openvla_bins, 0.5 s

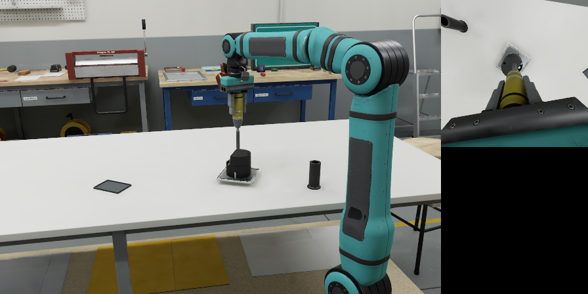R 61 -131 1451, 2 95 33, -87 18 -45, 37. Camera 607, -2 -95 -32

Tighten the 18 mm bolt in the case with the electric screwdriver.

113 147 138 128 128 128 62
